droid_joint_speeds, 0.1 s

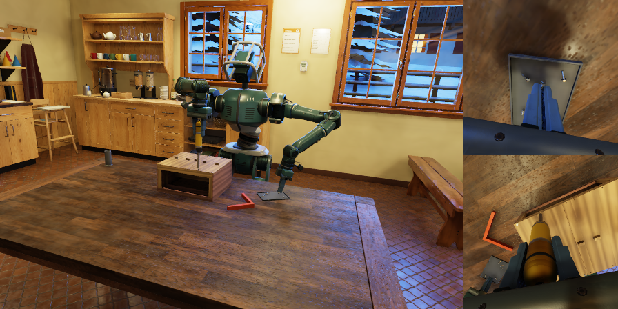R joints 111 8 -106 55 -66 92 57, 568 -55 1090, 0 0 -100, -21 -98 0, 31. L joints 81 74 -115 115 -105 52 161, 359 313 794, 8 -16 -98, 90 44 0, 1. Torso joints 398. Base. Camera 1799 503 1369, -92 -29 -27, -32 95 5

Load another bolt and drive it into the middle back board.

[0.00, 0.00, 0.00, 0.01, 0.00, 0.00, 0.00, 1.00, 0.00, 0.00, 0.01, 0.00, 0.00, 0.00, 0.00, 1.00, 0.000, 0.000, 0.000, 0.00]
